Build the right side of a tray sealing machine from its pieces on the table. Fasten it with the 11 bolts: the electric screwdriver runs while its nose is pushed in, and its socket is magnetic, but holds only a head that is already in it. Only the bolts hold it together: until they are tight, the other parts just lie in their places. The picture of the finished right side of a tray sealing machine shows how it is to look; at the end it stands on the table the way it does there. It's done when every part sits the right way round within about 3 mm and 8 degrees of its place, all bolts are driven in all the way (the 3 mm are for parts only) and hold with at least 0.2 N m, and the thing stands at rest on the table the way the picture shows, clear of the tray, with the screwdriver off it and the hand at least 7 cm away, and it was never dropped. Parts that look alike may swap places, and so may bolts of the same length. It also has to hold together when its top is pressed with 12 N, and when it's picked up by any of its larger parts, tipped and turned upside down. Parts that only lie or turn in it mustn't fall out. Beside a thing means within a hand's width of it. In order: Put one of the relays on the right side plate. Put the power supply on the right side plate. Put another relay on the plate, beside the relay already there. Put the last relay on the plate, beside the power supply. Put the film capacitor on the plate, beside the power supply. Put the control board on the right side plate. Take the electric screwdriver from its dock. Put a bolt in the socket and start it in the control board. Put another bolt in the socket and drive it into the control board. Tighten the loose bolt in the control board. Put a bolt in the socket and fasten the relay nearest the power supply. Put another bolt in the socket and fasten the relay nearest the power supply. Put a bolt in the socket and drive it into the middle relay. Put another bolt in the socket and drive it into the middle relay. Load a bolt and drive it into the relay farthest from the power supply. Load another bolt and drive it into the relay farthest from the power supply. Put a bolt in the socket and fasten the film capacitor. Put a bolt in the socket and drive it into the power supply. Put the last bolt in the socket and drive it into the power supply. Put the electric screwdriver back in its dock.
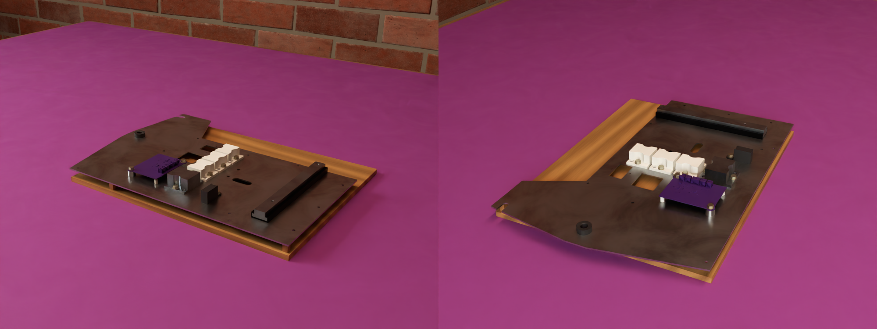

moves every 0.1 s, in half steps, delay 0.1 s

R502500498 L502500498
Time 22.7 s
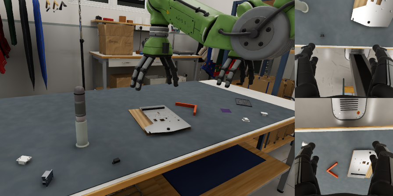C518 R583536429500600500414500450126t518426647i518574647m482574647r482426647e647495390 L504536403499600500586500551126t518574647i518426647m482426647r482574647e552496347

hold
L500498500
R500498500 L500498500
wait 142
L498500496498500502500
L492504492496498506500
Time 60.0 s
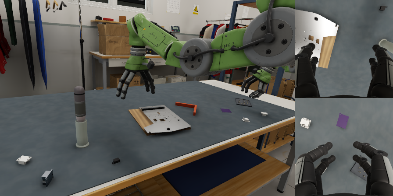C518 R653570514460590515480476595045t518469647i518529647m482529647r482471647e651513432 L486554433500600500421500438126t518574647i518426647m482426647r482574647e532510374

R587508470473566531500t500524492i500465485m500464485r500536485
R575508475475556527500t500500501i500507502m500507502r500493502
R553504482483540519500
R533502487488524511500t500488504
R516498491494510504500
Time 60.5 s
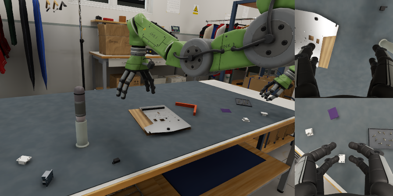C518 R673572508447582520535499594036t518473646i518525646m482525646r482475646e663510431 L486554433500600500421500438126t518574647i518426647m482426647r482574647e532510374

hold
R498498496500500500500
hold
hold
hold
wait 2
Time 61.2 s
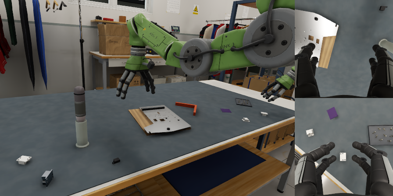C518 R674572508447582520536500593039t518472647i518527646m482527646r482473646e664510431 L486554433500600499421500438126t518574647i518426647m482426647r482574647e532510374

hold
hold
hold
hold
hold
R500498498
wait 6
R498502498
R498510498
R498522498
R496538496
R494548494
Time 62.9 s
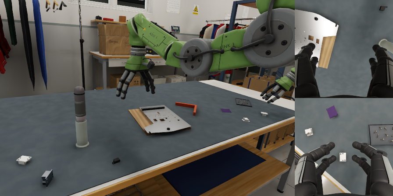C518 R674575508447582520536501593039t518472647i518527646m482528646r482472646e664511432 L486554433500600500421500438126t518574647i518426647m482426647r482574647e532510374

R496554494
R496548494
R498532494
R500516496
R500506496
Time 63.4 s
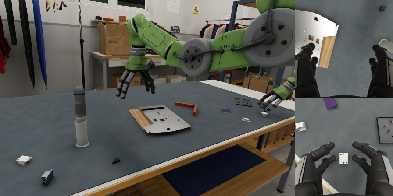C518 R672588507446582520536501593039t518472647i518527646m482528646r482472646e664515433 L486554433500600499421500438126t518574647i518426647m482426647r482574647e532510374

hold
hold
hold
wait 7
R500500498
R500506498502500500500
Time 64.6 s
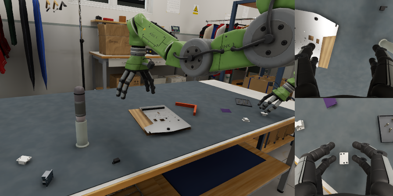C518 R673589507447582520536500593039t518472647i518527646m482528646r482472646e664516432 L486554433500600499421500438126t518574647i518426647m482426647r482574647e532510374

R502514496
R502520496502500500500
R500520496
R500516496502500500500
R500508498
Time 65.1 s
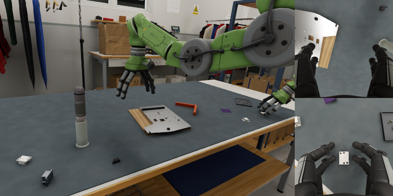C518 R673593507447582521536499593039t518472647i518527646m482528646r482472646e664517433 L486554433500600500421500438126t518574647i518426647m482426647r482574647e532510374

hold
hold
Rt500504500i500496500m500496500r500503500
Rt500505500i500495500m500495500r500504500
Rt500505500
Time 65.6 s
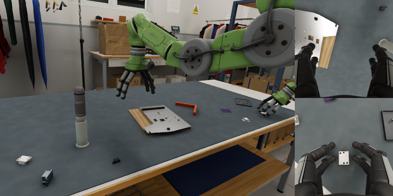C518 R673594507447582521536499593035t518475647i518526646m482526646r482473646e665517433 L486554433500600500421500438126t518574647i518426647m482426647r482574647e532510374

Rt500505500i500495500m500495500r500505500
Rt500505500i500495500m500495500
Rt500505500i500495500m500495500r500505500
Rt500505500i500495500m500495500
Rt500505500i500495500m500495500r500505500
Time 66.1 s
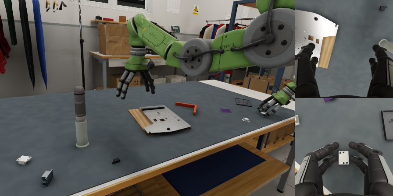C518 R673594507447582521536499593020t518483647i518518646m482519646r482476647e665517433 L486554433500600500421500438126t518574647i518426647m482426647r482574647e532510374

Rt500505500i500495500m500495500r500505500
Rt500505500i500495500m500495500r500505500
Rt500505500i500495500m500500499r500501500
Rt500505500i500495500m500501500
Rt500505500i500495500
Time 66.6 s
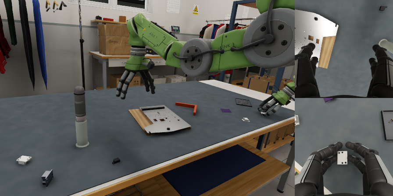C518 R673594507447582521536499593004t518491647i518511647m482515647r482476647e665517433 L486554433500600500421500438126t518574647i518426647m482426647r482574647e532510374

Rt500504500i500495500r500501500
Rt500501500i500499500m500498500r500502500
Rt500504498i500494497m500492497r500508498
Rt500509495i500487493m500485494r500515495
Rt500513493i500481490m500480491r500522492
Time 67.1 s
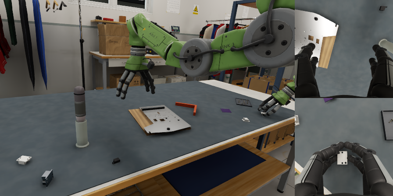C518 R673594507447582521536499593000t518495646i518507646m482514646r482477647e665517433 L486554433500600500421500438126t518574647i518426647m482426647r482574647e532510374

hold
Rr500520493
Rt500511494
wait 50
R500496498 L504498502500498498500t500494500i500506500m500506500r500494500
R500490498 L512494505504494494500t500489500i500511500m500511500r500489500
R500478498 L523486515507486486500t500489500i500511500m500511500r500489500
R500464496 L537480526511476475500t500491500i500511500m500511500r500489500
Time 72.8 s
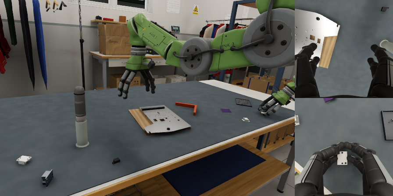C518 R673594507447582521536499593000t518496646i518506646m482513646r482478646e664517433 L488553434502600501423502436119t518567647i518433647m482433647r482567647e532510374

R492454496498504504500 L552472540514468465500t500494500i500511500m500511500r500489500
R478448499496508510500 L562466547516462457500t500495500i500511500m500511500r500489500
R460446498493512518500 L566462553514458449500t500495500i500511500m500511500r500489500
R444446496487516527500 L564460553510458446500t500493499i500511497m500511497r500489497
R430450497481520533500 L560458553508462446500t500492500i500511493m500511493r500489493
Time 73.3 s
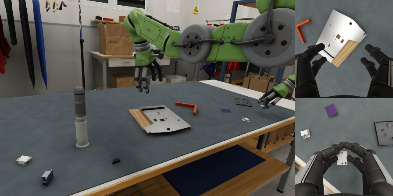C518 R668582507443579523541504591000t518496646i518506646m482513646r482478646e662514430 L503546446532593518451532419090t518556647i518450647m482450647r482550647e530501375

R420452500480522537500 L561460555506464444500t500491500i500512487m500512487r500488487
R414454498478522541500 L563460555503464442500t500491497i500512487m500512487r500488487
R412454494476520541500e480494491 L563460555499468440500t500491493i500511491m500511491r500489491
R412454494474520541500 L561460555497472438500t500492490i500510496m500510496r500490496e493502518
R414456494474518541500 L558460553495474436500t500489487i500506499m500506499r500494499
